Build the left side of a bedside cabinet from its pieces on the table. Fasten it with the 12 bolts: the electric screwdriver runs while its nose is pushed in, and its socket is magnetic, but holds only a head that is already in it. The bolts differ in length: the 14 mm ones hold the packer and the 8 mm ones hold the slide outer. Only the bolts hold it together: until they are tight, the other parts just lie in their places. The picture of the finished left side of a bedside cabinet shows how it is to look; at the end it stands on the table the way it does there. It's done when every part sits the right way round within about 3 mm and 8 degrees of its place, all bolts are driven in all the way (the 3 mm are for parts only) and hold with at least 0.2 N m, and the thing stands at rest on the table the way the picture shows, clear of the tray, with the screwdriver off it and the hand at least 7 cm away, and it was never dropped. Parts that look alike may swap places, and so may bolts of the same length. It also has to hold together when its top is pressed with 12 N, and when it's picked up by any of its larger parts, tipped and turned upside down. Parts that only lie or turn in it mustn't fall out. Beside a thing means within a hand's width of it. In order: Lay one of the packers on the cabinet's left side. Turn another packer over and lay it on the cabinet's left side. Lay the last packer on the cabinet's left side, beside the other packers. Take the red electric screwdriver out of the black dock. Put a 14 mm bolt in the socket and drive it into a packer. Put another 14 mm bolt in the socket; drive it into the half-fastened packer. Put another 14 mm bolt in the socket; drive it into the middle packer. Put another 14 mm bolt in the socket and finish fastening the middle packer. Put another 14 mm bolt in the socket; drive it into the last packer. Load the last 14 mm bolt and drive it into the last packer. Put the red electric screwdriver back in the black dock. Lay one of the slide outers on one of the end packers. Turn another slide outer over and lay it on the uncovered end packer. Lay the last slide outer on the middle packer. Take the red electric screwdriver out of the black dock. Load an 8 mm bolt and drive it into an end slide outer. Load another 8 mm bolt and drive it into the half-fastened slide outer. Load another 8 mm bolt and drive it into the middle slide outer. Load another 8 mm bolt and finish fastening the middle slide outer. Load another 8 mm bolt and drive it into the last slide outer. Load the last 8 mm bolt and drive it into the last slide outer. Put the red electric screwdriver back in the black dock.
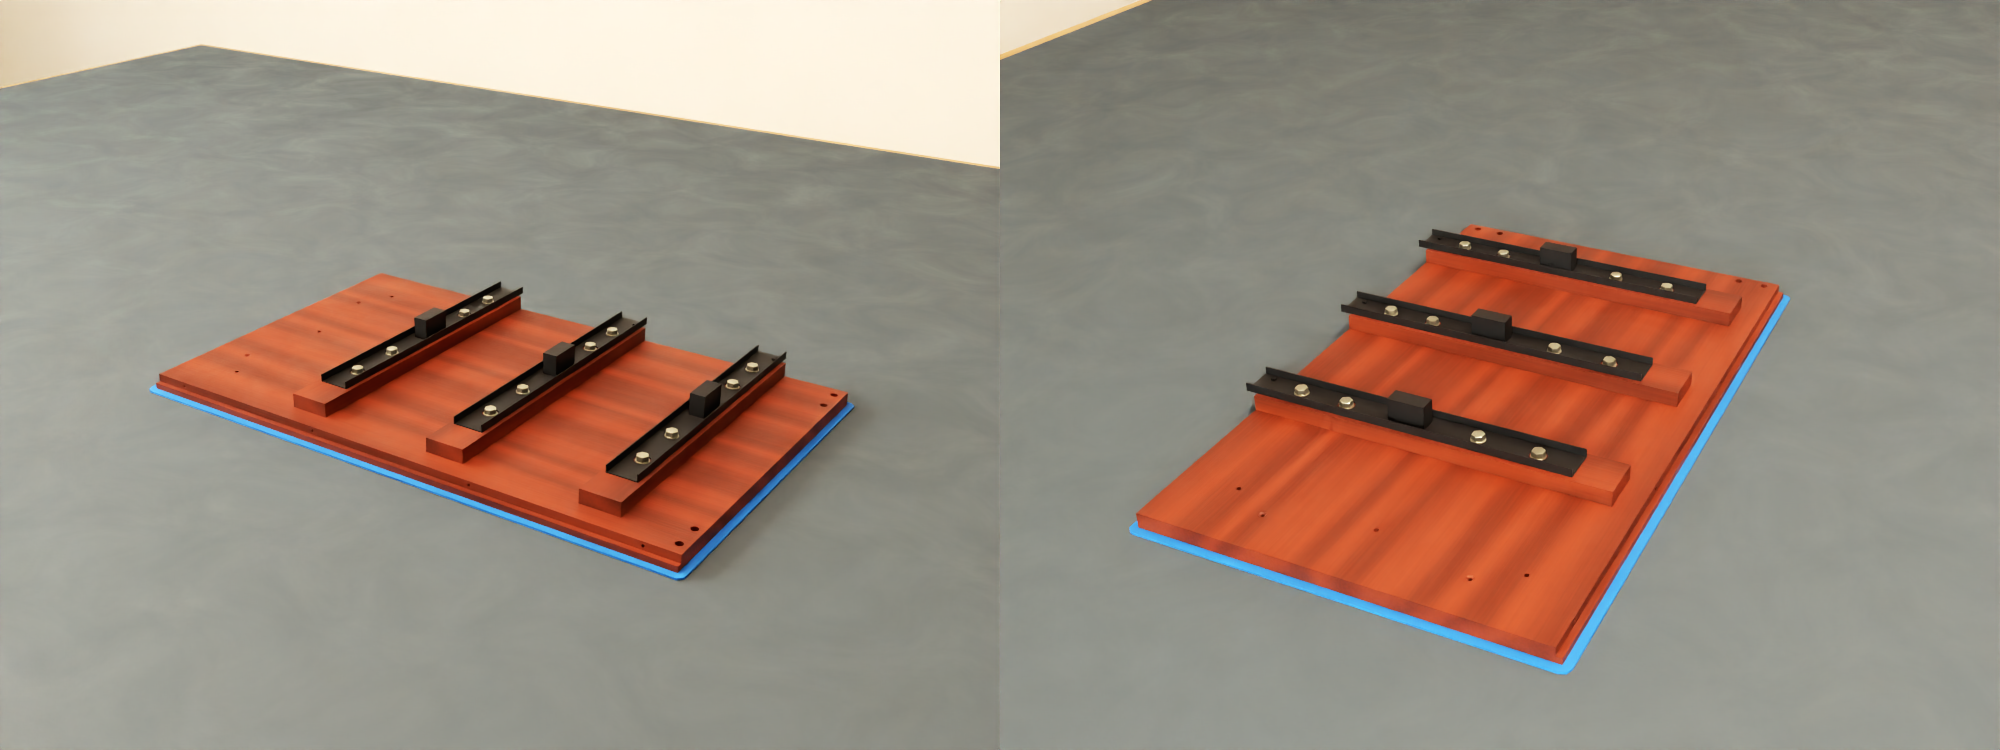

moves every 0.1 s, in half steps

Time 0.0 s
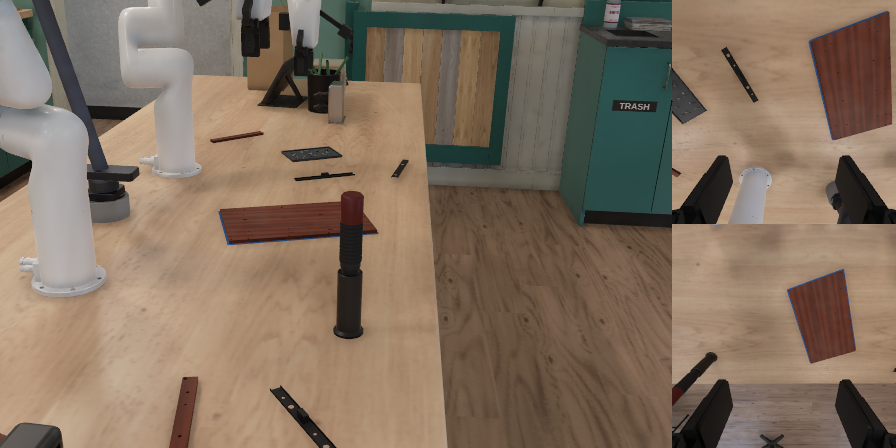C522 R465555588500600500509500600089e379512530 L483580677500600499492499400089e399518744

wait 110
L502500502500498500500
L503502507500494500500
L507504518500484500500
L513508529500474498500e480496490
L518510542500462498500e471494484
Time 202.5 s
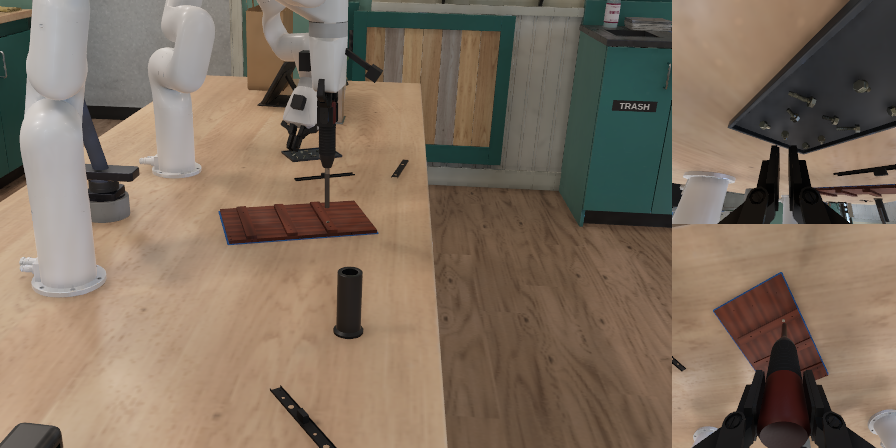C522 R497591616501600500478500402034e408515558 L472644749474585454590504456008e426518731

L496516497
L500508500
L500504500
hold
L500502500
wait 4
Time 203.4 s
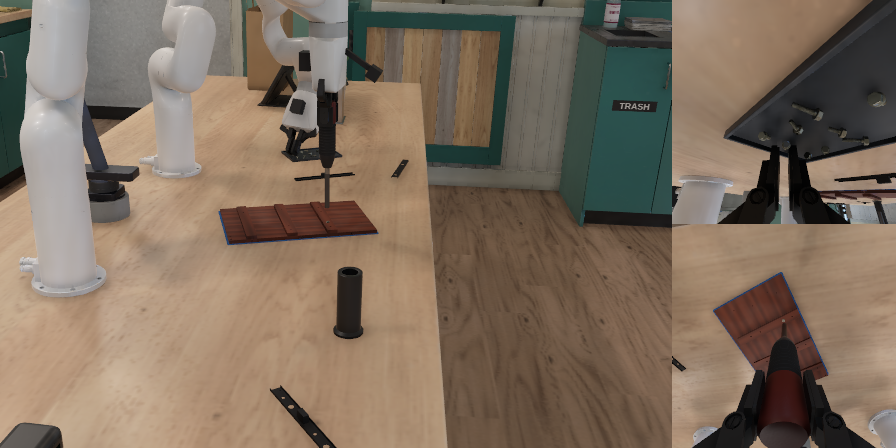C522 R497591616501600500478500402034e408515558 L472646749474585454590504457008e427519732

hold
hold
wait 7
L500500498502500500503
L500500498502500500503
L500500500500500498503
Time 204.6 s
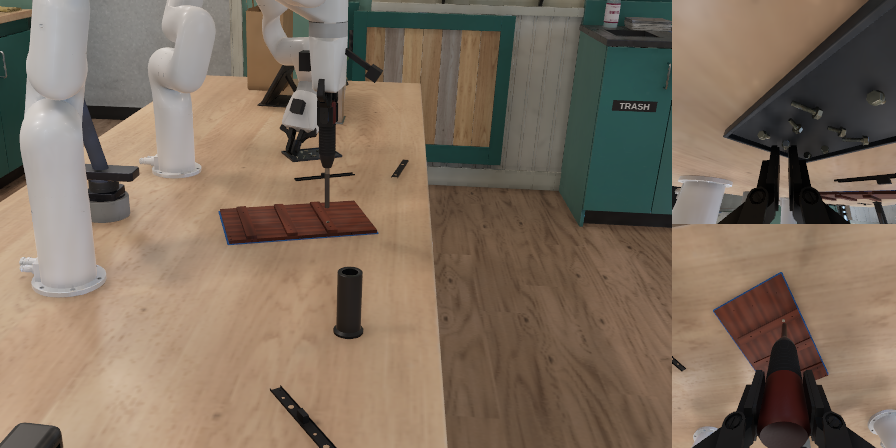C522 R497591616501600500478500402034e408515558 L472646749474585455590505457008e426518732

L500500500500500500503
L500500500500500500496
hold
hold
L500500500500498500504
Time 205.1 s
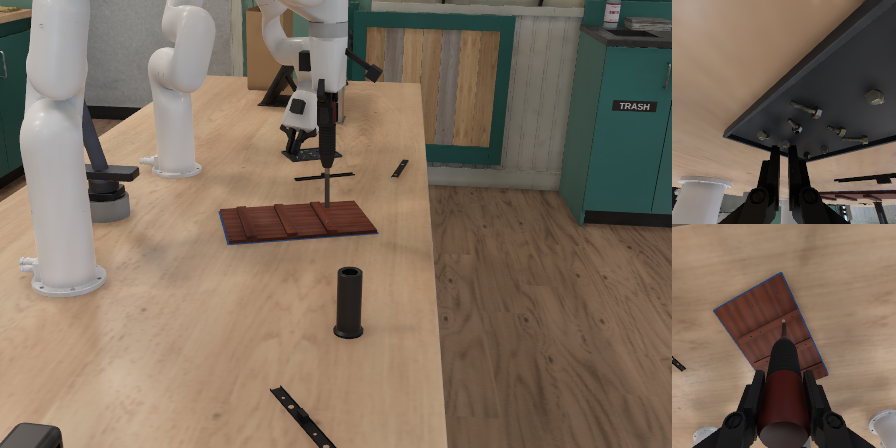C522 R497591616501600500478500402034e408515558 L472646749474585454590504457003e426518732

hold
L500500500500500500500
hold
hold
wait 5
L502500502
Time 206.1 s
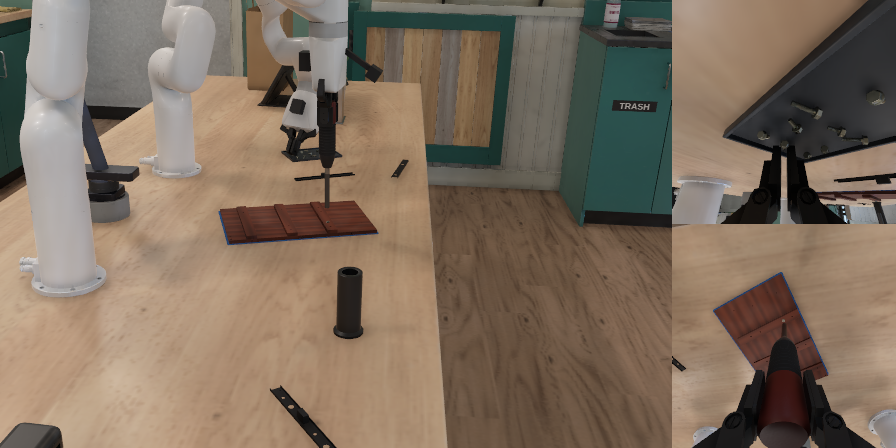C522 R497591616501600500478500402034e408515558 L472646749474585454590504457005e426518732

hold
L502498502
hold
L502500502
L501502504
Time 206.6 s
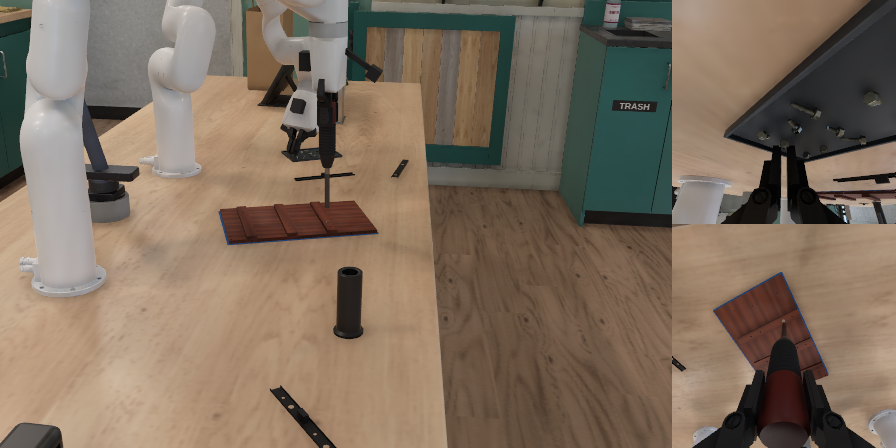C522 R497591616501600500478500402034e408515558 L472646749474585454590504457005e426518732

hold
L502502502
hold
L500502500
L500502500500500500495
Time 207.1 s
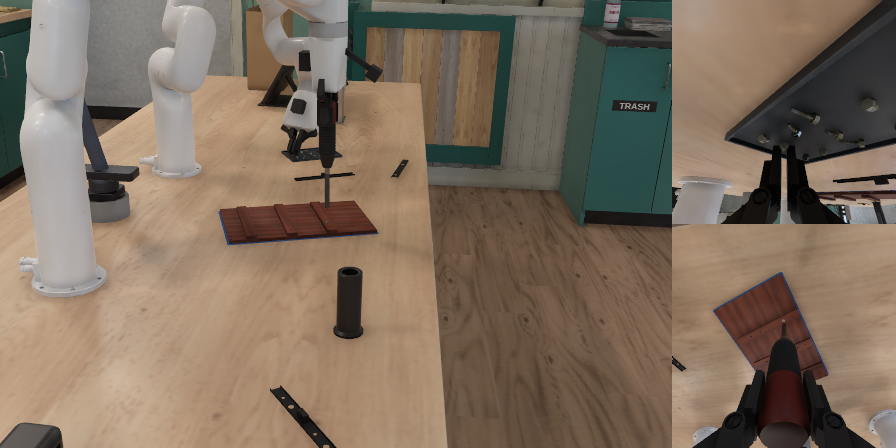C522 R497591616501600500478500402034e408515558 L472646750474585454590504457005e427519732

hold
hold
hold
hold
hold
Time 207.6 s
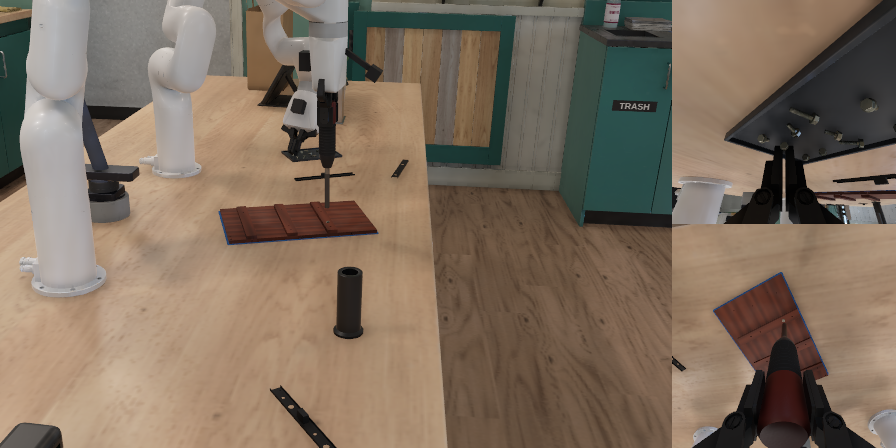C522 R497591616501600500478500402034e408515558 L472646750474585454590504457002e427519732

hold
hold
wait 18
L498498498
L498492500
L499484496500498502500
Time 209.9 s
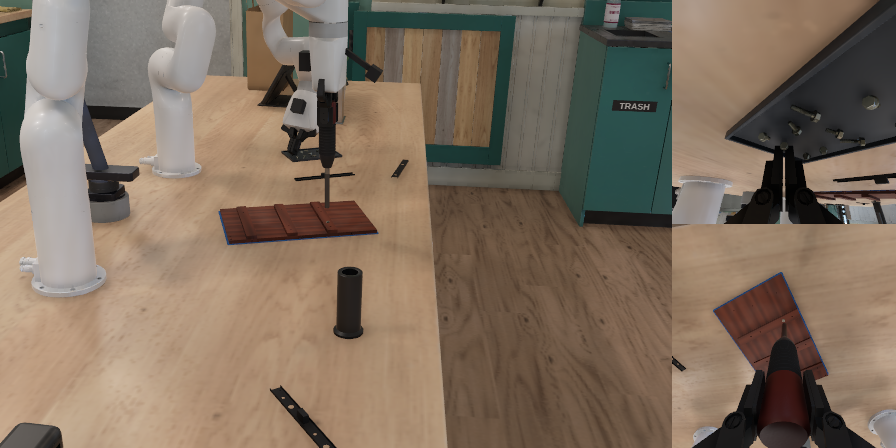C522 R497591616501600500478500402034e408515558 L472646750474585454590504457002e427518732

L502472490501492504500
L505466476504484511500
L508466461508472520500
L509472443512458531500
L515476427516446540500
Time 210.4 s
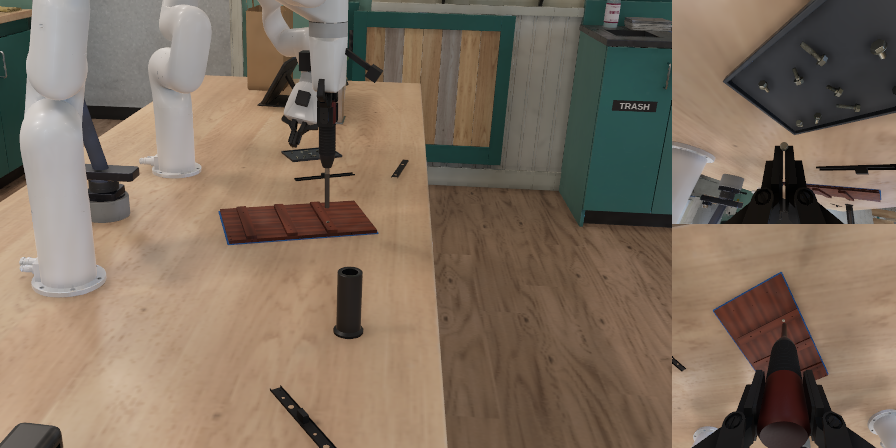C522 R497591616501600500478500402034e408515558 L474638742472584454595519477002e423516727

L516482422518442542500
L517486416518440544500
R500498500 L517486416520440545500
L517486418522442545500
L517484418524442546500
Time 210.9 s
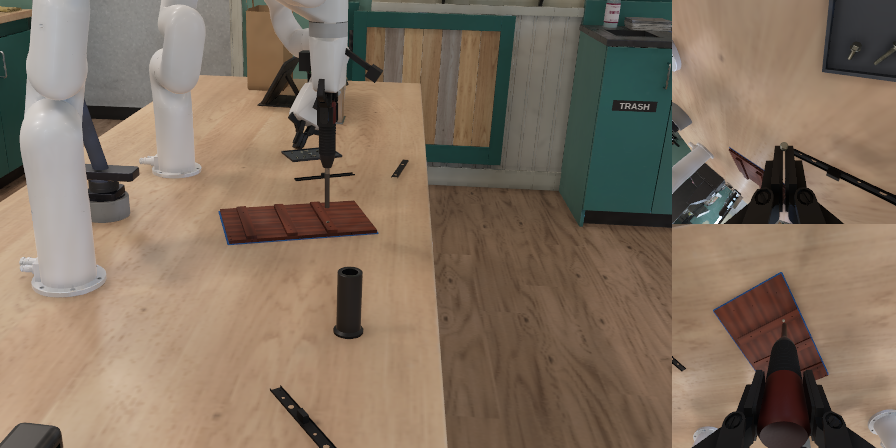C522 R497591616501600500478500402034e408515558 L478634721465580451578554531002e424515722

L517482418524442546500
R497496504500502500500 L516484420525442546500
R492490511500506500500 L518486418525442546500
R479478522500512498500 L518486418527444546500
R466464536500520498500 L516486422527446546500
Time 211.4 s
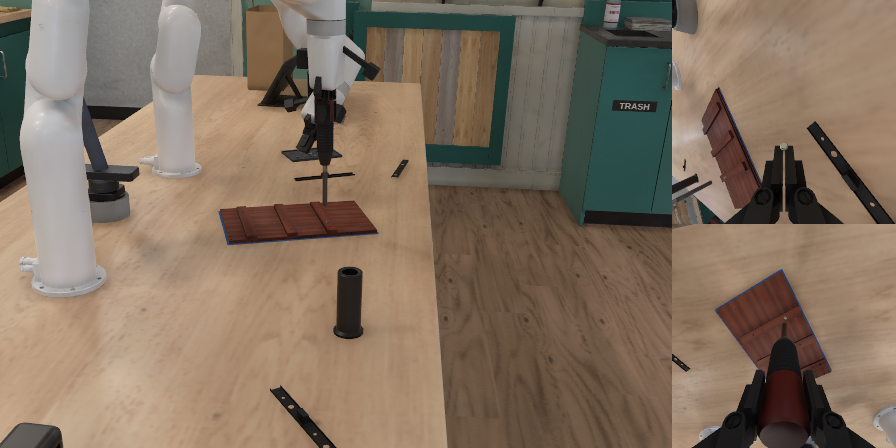C522 R495590618501600500473500404034e407515559 L482630699458575449525563573002e427516718

R454456546500526500500 L516484422527446546500
R444450554500532500500 L516482422529446547500
R442444558500534500500 L516482422531448547500
R437444561502536500500 L517482418531448549500
R442448558502534500500 L515484417531450547500
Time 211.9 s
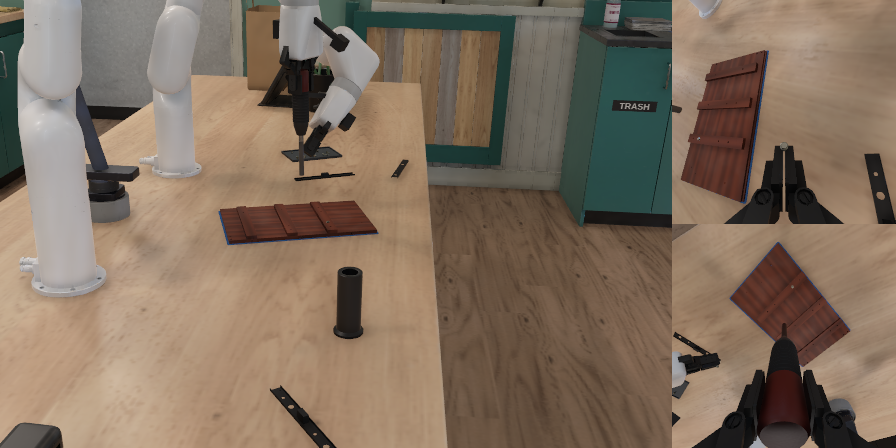C522 R481577632501600500447501415034e402513560 L486625678451570447463538585002e432518714

R448450557500532500500 L514484421532452545500
R458458555500528502500 L507488424529458540500
R478474549500520502500 L497492436522468533500
R500488541502514500500 L485494444516478522500
R512500533 L476496454508488512500
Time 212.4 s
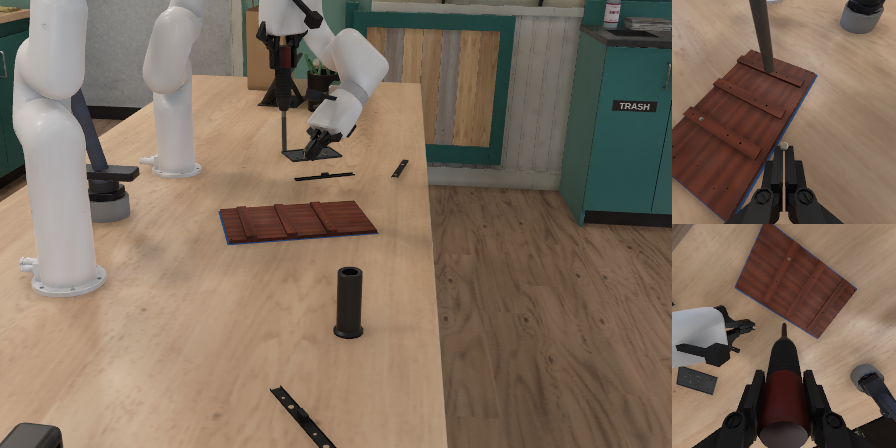C522 R473569645501600500430501428034e404515564 L487623661447565446430503572002e435519709

R518506524500502500500 L474498466503496505500
R515504515 L480500480
R508504510 L486500487
L493500495
R502498502
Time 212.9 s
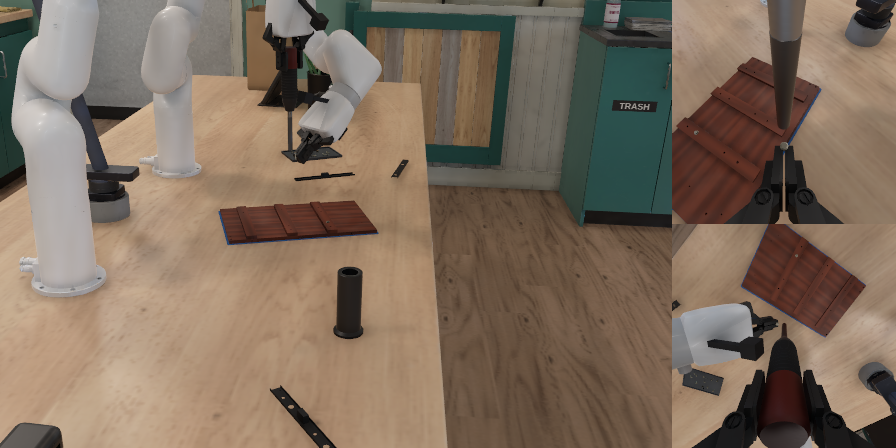C522 R476570649501600500430501429034e408517567 L482622655447565446429500570002e432518708

hold
hold
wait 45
R502498502
R503500505
R506502509
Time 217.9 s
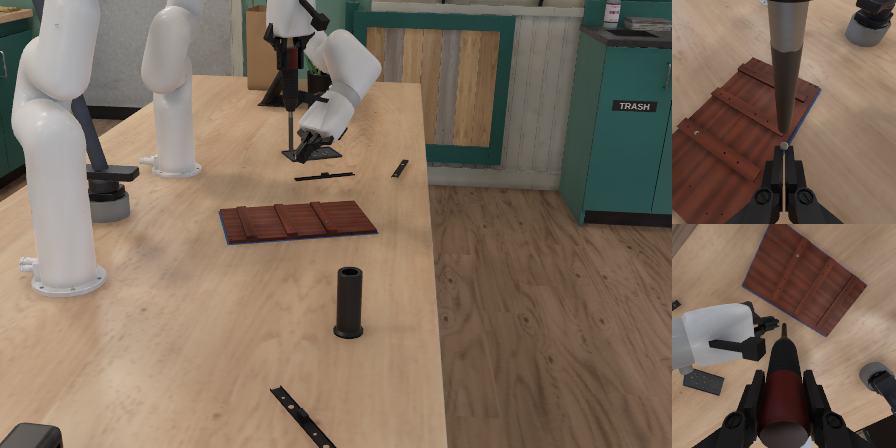C522 R477570650501600500430501429034e409517567 L482622655447565446429500570002e432518708

R512504513
R512502511
R507502507
R503502505
R500502502 L500498500
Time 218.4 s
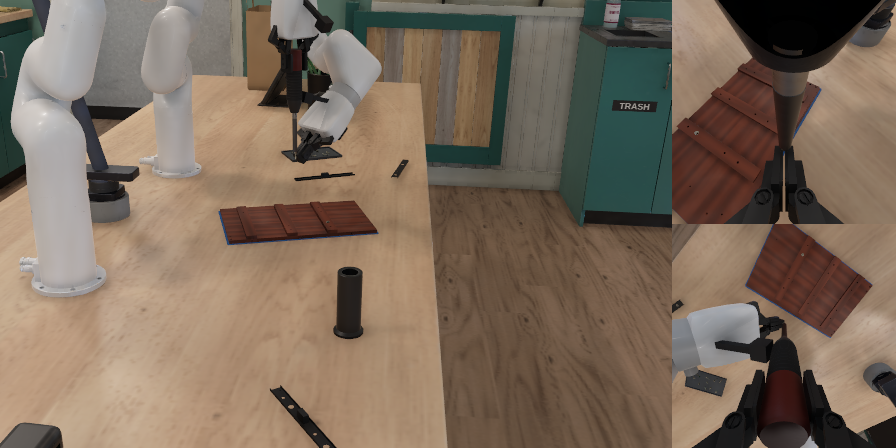C522 R479571652501600500430501429034e411519569 L482622655447565446429500570002e432518708

R500502500
hold
R500502500
hold
hold
hold
hold
L502498500
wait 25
R502502498
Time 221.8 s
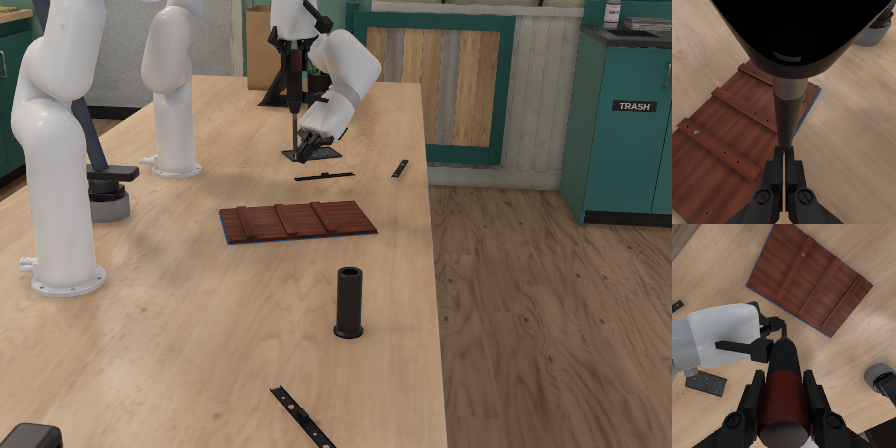C522 R479572652501600500430501429034e411519569 L482622655447565446429500570002e432518708

R504502499
R504502501
R498502502
R496502499500500498500
R499502496
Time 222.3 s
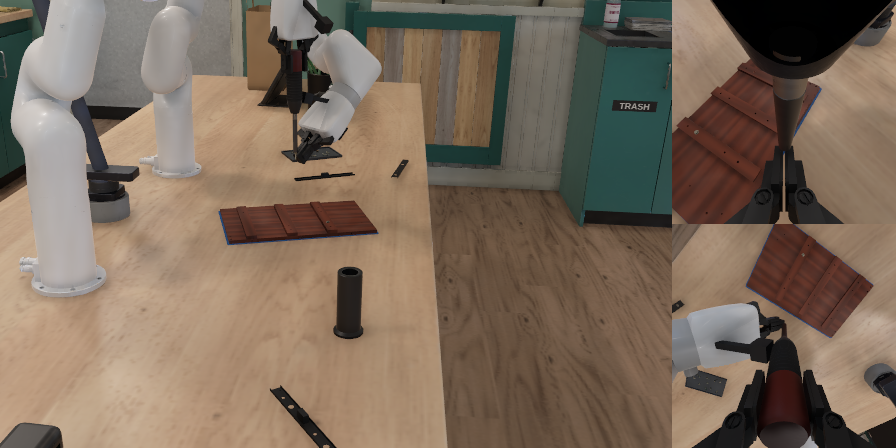C522 R478572652502600501430502429034e411519569 L482623655447565446429500570002e432518708

R502502498
R504502503
hold
R500502500
R498500498500478500500
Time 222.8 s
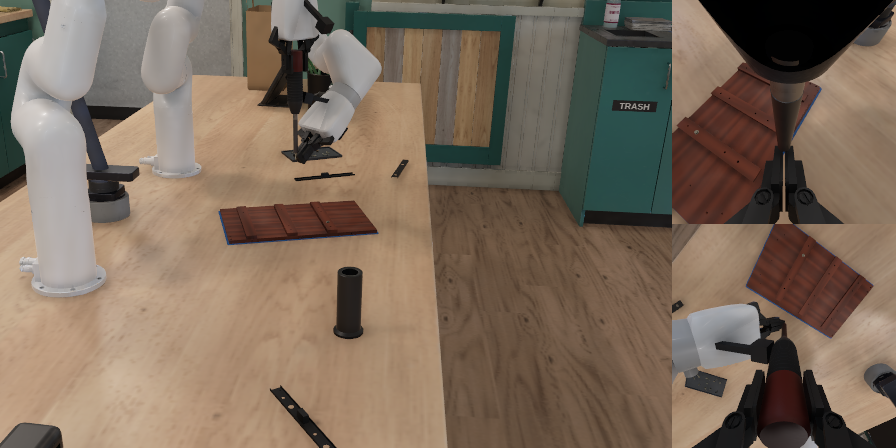C522 R479572652501600501430501428034e412519570 L482623655447565446429500570002e432518708

R498502498500448500500
R500502500500428500500
R500502498500422500500
R500502498500444500500
R500500500500476500500
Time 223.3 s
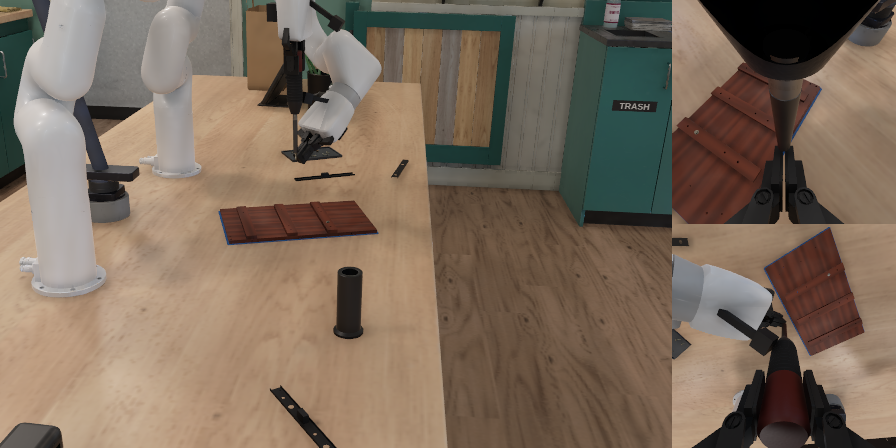C522 R479572652501600501477501403034e412518568 L482623655447565446429500570002e432518708

R500500500500494500500
hold
hold
hold
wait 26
R500500502500522500500
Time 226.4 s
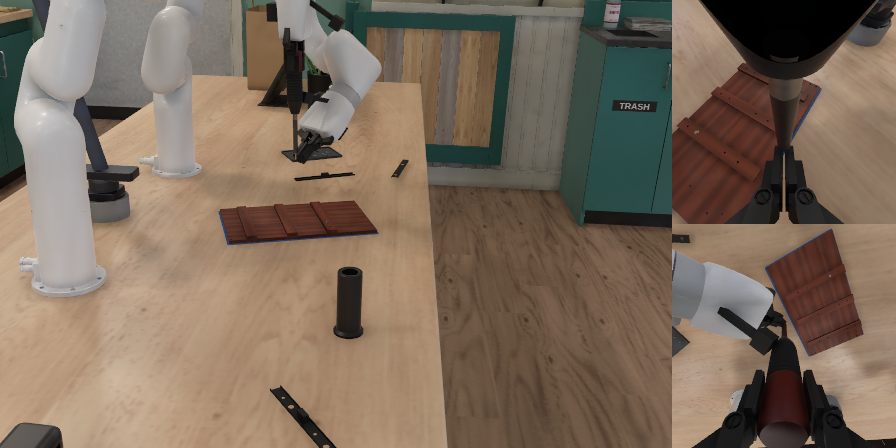C522 R479572652501600501478501402034e412518568 L482622655447565446429500570002e432518708

R500500502500552500500
R500500502500572500500
R500500502500578500500
R500500502500556500500
R500498502500526500500
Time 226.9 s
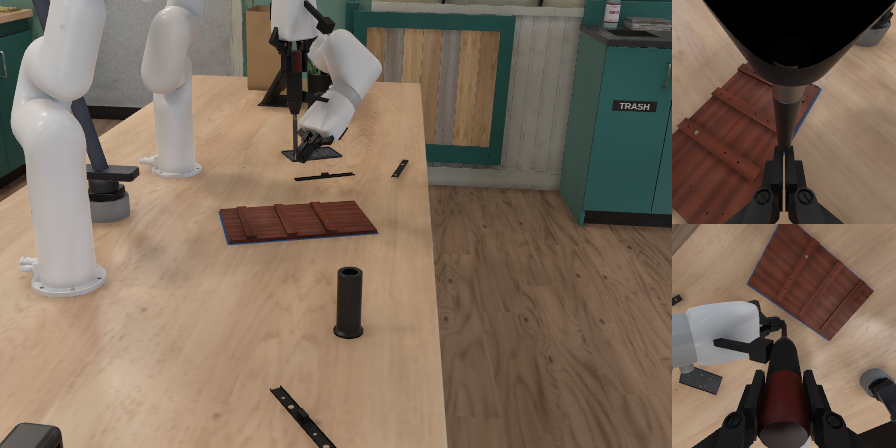C522 R479572652502600500431501427034e411519569 L482622655447565446429500570002e432518708

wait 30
R500496500
R500494500
hold
hold
hold
hold
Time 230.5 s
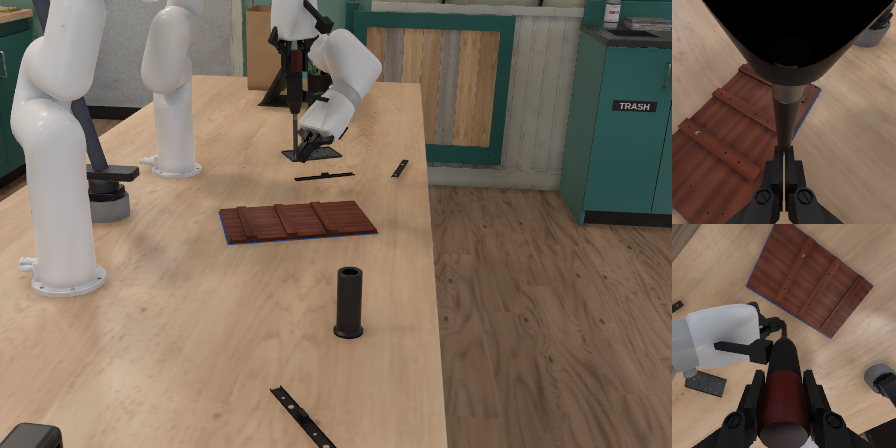C522 R479572652501600500430501429034e411519570 L482622655446565446429500570001e432518708

hold
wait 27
R500498500 L498502500500500498514
L498502500500500498508
hold
hold
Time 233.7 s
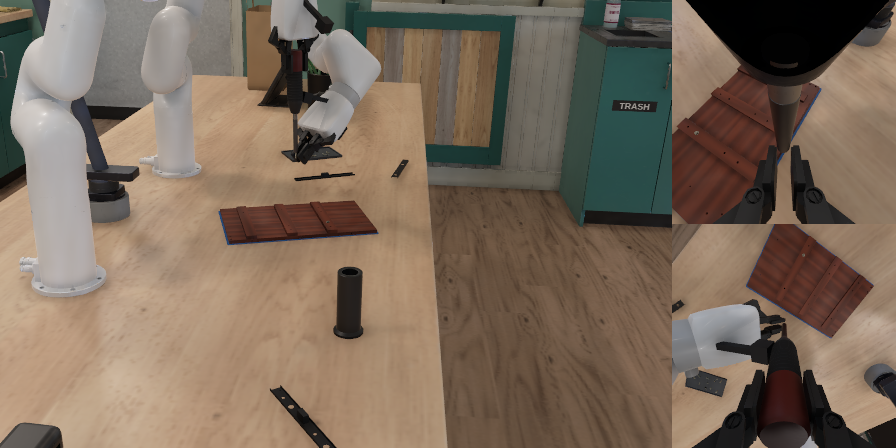C522 R479572652501600501430501429034e411519569 L482622655447565446429501570014e432518708

hold
hold
hold
hold
hold
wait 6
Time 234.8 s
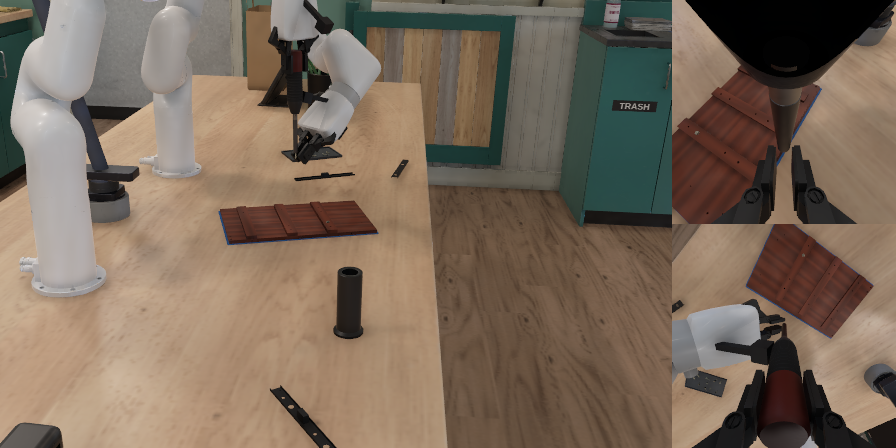C522 R479572652501600500430501429034e411519569 L482622655447565446429501570014e432518708

hold
hold
hold
hold
hold
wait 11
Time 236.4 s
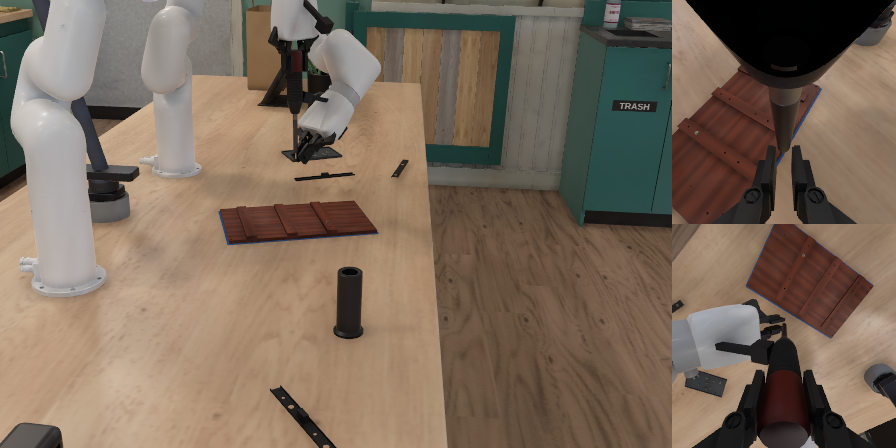C522 R479572652501600500430501429034e411519569 L482622655447565446429501570014e432518708

hold
L504500503
R498496498 L511500508
L519500518
R497494495 L528500534500500498500
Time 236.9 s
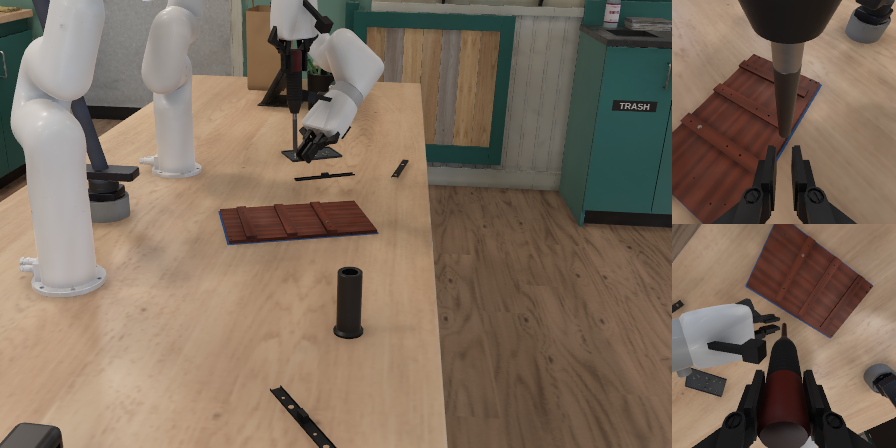C522 R478572652501600500430501429034e411518569 L485622658447565446429501570014e433518708

R495496495 L533502551499502494495
R493494495 L533506572502504482500
R497496493 L524510584502508472500
R502502490 L511510596502512458500
R513512484 L501514608506516450500
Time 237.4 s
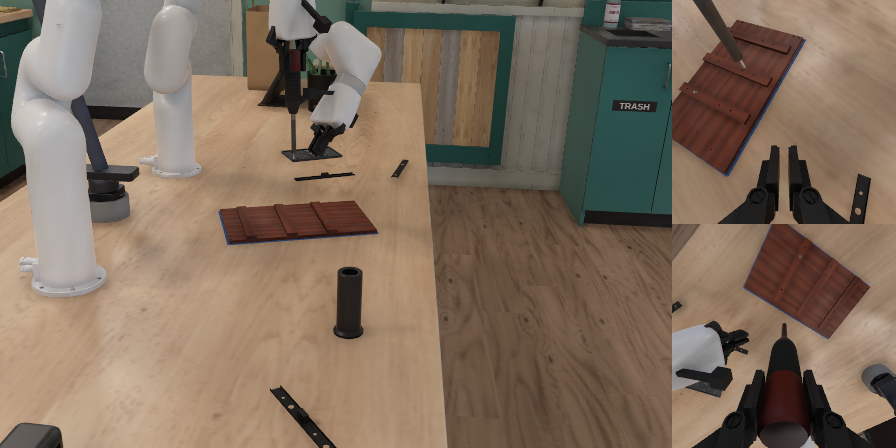C522 R478572650501600500430501429034e410518568 L491624678461577450436517575008e429517712

R525530476 L498512612509518447500
R542546466 L498514612511520447500
R551560461 L498512610513520447500
R550562463 L498512614517522448500
R540558471 L498512614518522449500
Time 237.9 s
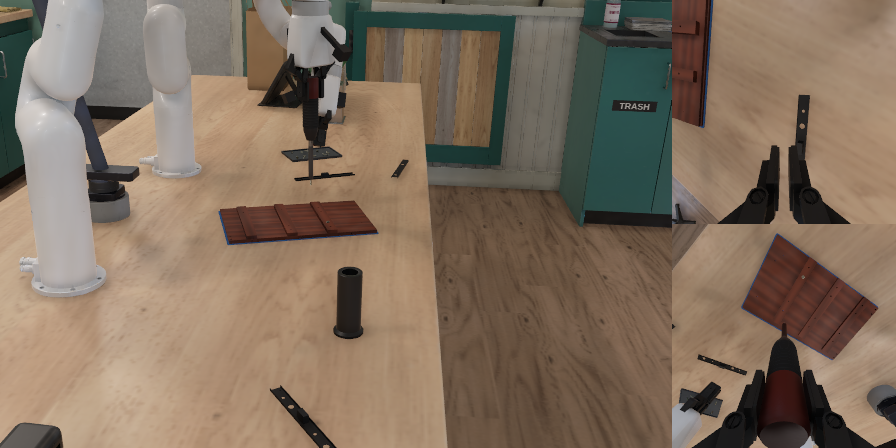C522 R489586641501600500430501429034e412518566 L490628708493593463463532587008e410511713

R528544481 L498512612520522451500
R514530493 L497510616524524452500
R505518497 L498512614527524455500
L500514614529522455500
L501514608529522457500
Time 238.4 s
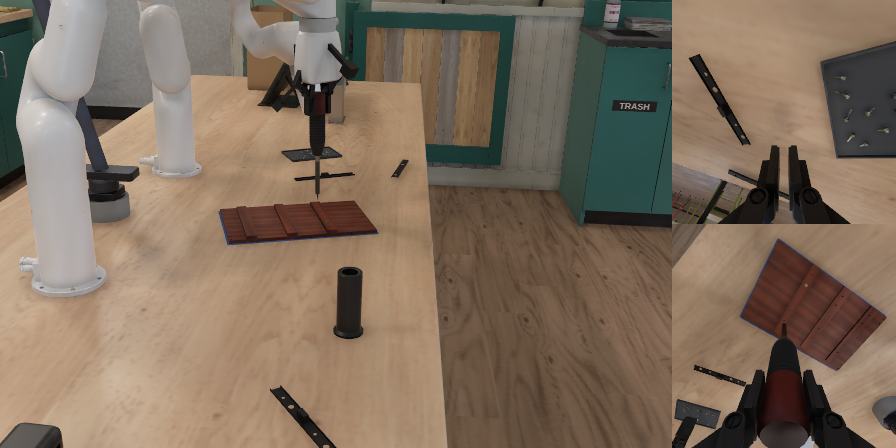C522 R492592640501600500430501429034e414519566 L490631737527595482494521598008e400510714

L500512602530520461500
L498510583527516469500
L494508560520510480500
L497504536513506488500
hold
